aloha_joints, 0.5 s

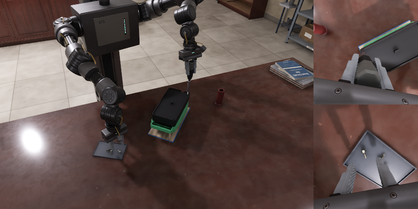R joints 91 9 -131 38 -62 31 -61, 686 -271 43, 0 1 -100, 13 -99 -1, 42. L joints 120 24 -117 90 -67 15 -29, 622 210 264, 23 -3 -97, -9 -100 1, 29. Torso joints 683. Base. Camera 1420 -508 922, -65 41 -64, 54 84 0
[2.088, 0.414, -2.050, 1.571, -1.177, 0.267, -0.511, 0.26, 1.584, 0.162, -2.281, 0.669, -1.091, 0.549, -1.057, 0.38, 0.683, 0.000, 0.000, 0.000]

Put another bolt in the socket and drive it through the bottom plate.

[2.090, 0.418, -2.050, 1.583, -1.183, 0.268, -0.506, 0.00, 1.586, 0.166, -2.277, 0.677, -1.092, 0.544, -1.056, 0.38, 0.683, 0.000, 0.000, 0.000]
